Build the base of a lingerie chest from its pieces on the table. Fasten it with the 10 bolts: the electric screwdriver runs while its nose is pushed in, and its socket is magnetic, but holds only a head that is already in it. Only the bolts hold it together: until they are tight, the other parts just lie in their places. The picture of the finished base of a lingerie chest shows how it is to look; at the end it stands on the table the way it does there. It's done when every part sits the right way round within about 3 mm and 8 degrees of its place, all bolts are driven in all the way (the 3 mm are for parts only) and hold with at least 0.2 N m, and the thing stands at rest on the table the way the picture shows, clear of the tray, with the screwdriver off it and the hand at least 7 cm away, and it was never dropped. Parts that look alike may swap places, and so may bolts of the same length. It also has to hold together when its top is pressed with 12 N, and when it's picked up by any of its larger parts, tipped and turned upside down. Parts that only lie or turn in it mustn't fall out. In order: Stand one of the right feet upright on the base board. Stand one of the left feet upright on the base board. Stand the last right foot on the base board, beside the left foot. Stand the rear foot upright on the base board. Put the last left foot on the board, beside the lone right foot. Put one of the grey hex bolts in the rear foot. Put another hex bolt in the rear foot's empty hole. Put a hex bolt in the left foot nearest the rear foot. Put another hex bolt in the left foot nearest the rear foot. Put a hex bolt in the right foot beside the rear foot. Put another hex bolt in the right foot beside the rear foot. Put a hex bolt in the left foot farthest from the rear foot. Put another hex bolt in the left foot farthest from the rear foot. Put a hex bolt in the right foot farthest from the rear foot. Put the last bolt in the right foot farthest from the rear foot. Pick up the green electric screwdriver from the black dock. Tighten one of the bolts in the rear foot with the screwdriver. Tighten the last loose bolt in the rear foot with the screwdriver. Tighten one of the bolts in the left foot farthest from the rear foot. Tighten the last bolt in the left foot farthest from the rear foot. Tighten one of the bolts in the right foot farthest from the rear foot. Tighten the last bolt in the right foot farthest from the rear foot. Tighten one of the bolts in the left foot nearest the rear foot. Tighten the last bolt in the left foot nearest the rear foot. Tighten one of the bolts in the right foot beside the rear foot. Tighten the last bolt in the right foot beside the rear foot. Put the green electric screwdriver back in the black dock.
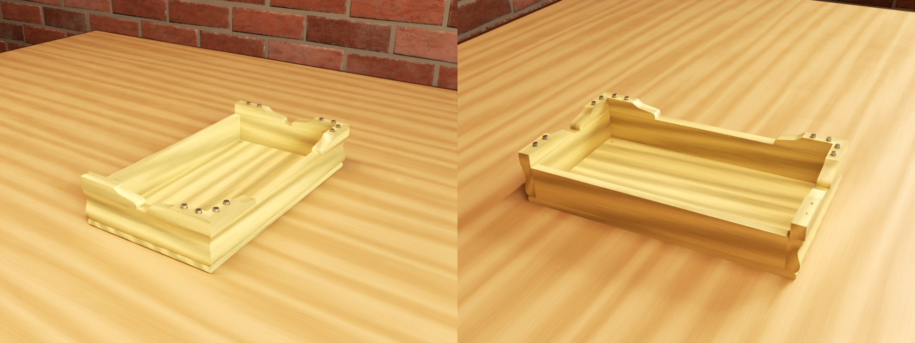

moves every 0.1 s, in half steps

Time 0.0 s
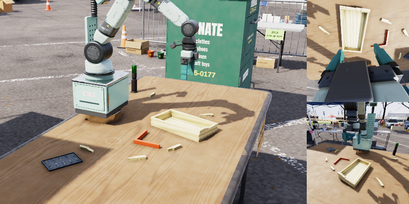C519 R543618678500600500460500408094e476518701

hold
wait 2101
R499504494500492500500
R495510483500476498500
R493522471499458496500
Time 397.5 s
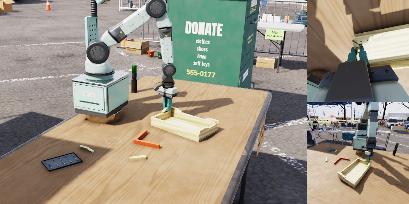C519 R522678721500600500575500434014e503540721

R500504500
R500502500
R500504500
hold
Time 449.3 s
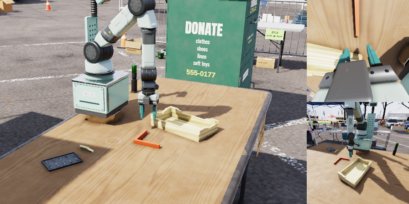C519 R495673675501600501402501521060e486533680

R447504419498456500540
R444504422500458502527
R442504422500458502500
R440504426500458500500
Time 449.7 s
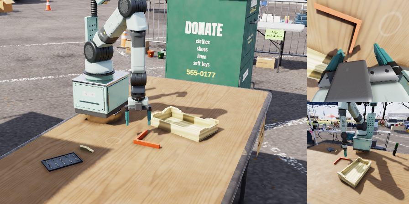C519 R482674658501600501401501489094e476534667

R436506427500460500500
R429506430498460500500
R426506437498460500500
R422508437500460500500
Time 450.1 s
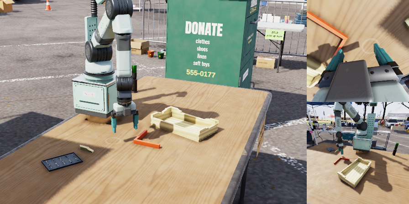C519 R468675645501600501407501462094e462536656

R418510440500458500500
R415512444498458500500
R413514449498460502500
R414514450500460502500
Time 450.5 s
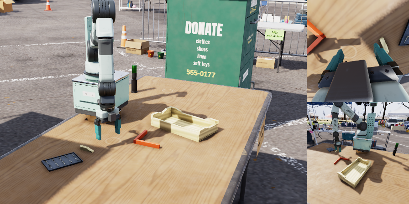C519 R448678632500600501426501433094e446539647

R414514454500460500500
R411518461498460500500
R421520470498464500500
R434524478500472500500
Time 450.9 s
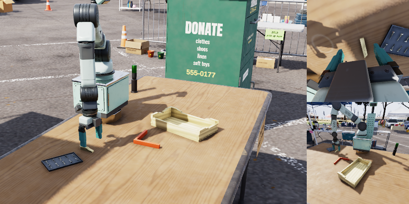C519 R430682624500600501448501415094e429543642

R455520487500480500500
R481510497
R496502499
hold
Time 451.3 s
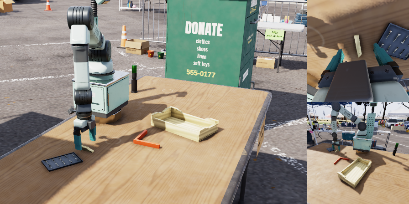C519 R425684623500600501453501412094e424546641

hold
hold
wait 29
R500500500500500500460
R500504500500500500460
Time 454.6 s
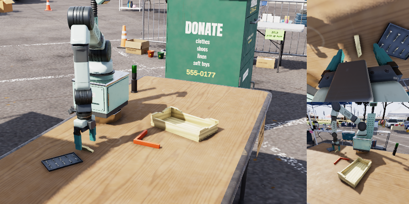C519 R426684623500600501453501412085e424546641

R498510498500500500460
R498512498500502500460
R498512500500502500465
R500510500
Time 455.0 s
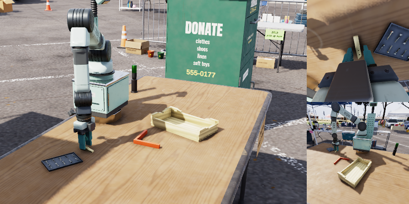C519 R425687623500600501452501412028e424548639

R500512500
R500512500
R498512498
R500510498
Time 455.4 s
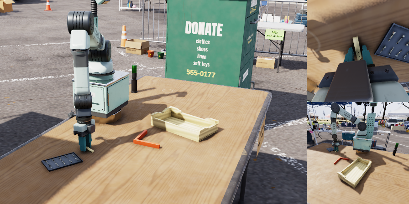C519 R425690623500600501452501412028e424550638

R500510500
R500510500
R500510500
R500508500
